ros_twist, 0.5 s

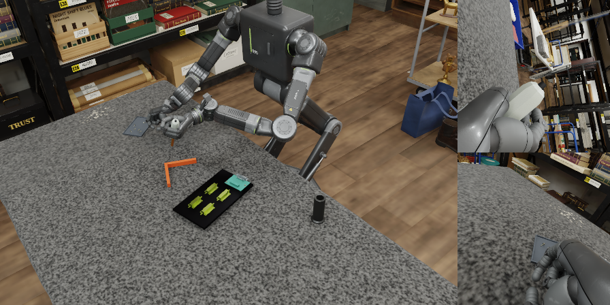R 532 -198 53, 32 5 -95, 43 -90 10, 2, tips 18 34 107, 19 59 108, 6 43 74, -10 40 66, -22 39 59. L 637 52 260, 82 -51 26, -57 -73 38, 0, tips 35 -65 102, 20 -40 65, 5 -38 66, -10 -34 61, -22 -33 58. Base. Camera 1223 1295 1155, -46 -64 -61, -78 62 -5

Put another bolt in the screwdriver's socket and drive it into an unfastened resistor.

right_twist: {linear: {x: -0.053, y: -0.189, z: -0.009}, angular: {x: 0.11, y: 0.14, z: -0.68}}
right_gripper: {position: 0.002}
right_thumb: {thumb_x: 0.000, thumb_y: 0.000, thumb_z: 0.000}
right_index: {index_x: 0.000, index_y: 0.000, index_z: 0.000}
right_middle: {middle_x: 0.000, middle_y: 0.000, middle_z: 0.000}
right_ring: {ring_x: 0.000, ring_y: 0.000, ring_z: 0.000}
right_little: {little_x: 0.000, little_y: 0.000, little_z: 0.000}
left_twist: {linear: {x: 0.000, y: 0.000, z: 0.000}, angular: {x: 0.00, y: 0.00, z: 0.00}}
left_gripper: {position: 0.000}
left_thumb: {thumb_x: 0.000, thumb_y: 0.000, thumb_z: 0.000}
left_index: {index_x: 0.000, index_y: 0.000, index_z: 0.000}
left_middle: {middle_x: 0.000, middle_y: 0.000, middle_z: 0.000}
left_ring: {ring_x: 0.002, ring_y: 0.000, ring_z: 0.001}
left_little: {little_x: 0.000, little_y: 0.000, little_z: 0.000}
cmd_vel: {linear: {x: 0.000, y: 0.000}, angular: {z: 0.000}}
